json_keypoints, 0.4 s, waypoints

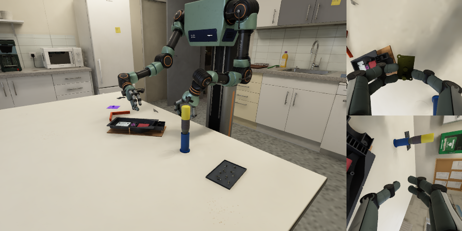R 594 13 927, 15 90 -41, 7 40 91, 15, tips 0 -17 145, 12 16 146, -12 15 146. L 403 145 868, 13 -43 -89, -30 84 -45, 24, tips 0 22 129, 12 -18 131, -12 -19 131. Base. Camera 1036 856 1221, -59 -73 -35, -78 63 0
{"right": {"points": [575.9, -95.1, 975.8, 593.2, 5.7, 910.7, 595.8, 20.0, 943.0], "thumb": [0.0, -17.0, 145.4], "index": [11.5, 15.5, 146.1], "middle": [-11.5, 15.4, 146.3]}, "left": {"points": [387.5, 197.1, 975.3, 396.9, 163.8, 858.3, 410.1, 127.0, 878.1], "thumb": [0.0, 22.3, 129.5], "index": [11.5, -18.5, 130.8], "middle": [-11.5, -18.8, 130.7]}, "base": [0.0, 0.0, 0.000]}

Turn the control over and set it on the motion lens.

{"right": {"points": [575.7, -95.2, 975.9, 592.9, 5.6, 910.6, 595.5, 20.0, 943.3], "thumb": [0.0, -17.0, 145.5], "index": [11.5, 15.9, 146.2], "middle": [-11.5, 15.8, 146.4]}, "left": {"points": [495.3, 173.3, 965.9, 488.5, 133.1, 851.1, 517.8, 108.2, 865.5], "thumb": [0.0, 20.9, 128.6], "index": [11.5, -17.0, 130.3], "middle": [-11.5, -17.4, 130.4]}}
